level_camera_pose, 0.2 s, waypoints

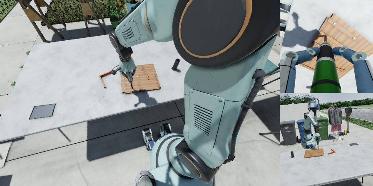R -67 483 380, 4 100 1, -23 0 97, 28, tips 0 -23 146, 18 11 146, -18 11 146. Base. Head -14 62. Camera 650, 0 88 47, 100 0 0
R483621345504600501477500597028t500500500i500500500m500500500 B500500500 E500500

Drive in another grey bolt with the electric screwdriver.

R479621344515599504477500597013t500528485i468481475m531481476 E499499
